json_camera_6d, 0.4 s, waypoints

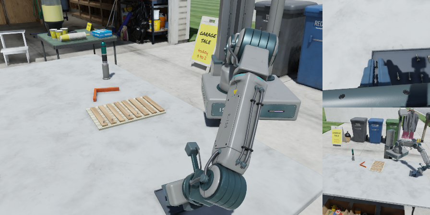R 23 217 693, -42 30 86, 88 -12 47, 6. Base. Camera 556, 0 -90 -44
{"arm": {"position": [0.023, 0.217, 0.693], "rotation": [-0.239, -0.948, 0.211, 0.875, -0.116, 0.470], "gripper": 0.006}, "base": [0.000, 0.000, 0.000]}

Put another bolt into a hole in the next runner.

{"arm": {"position": [0.007, 0.127, 0.832], "rotation": [-0.389, -0.808, 0.442, 0.863, -0.152, 0.482], "gripper": 0.000}, "base": [0.000, 0.000, 0.000]}
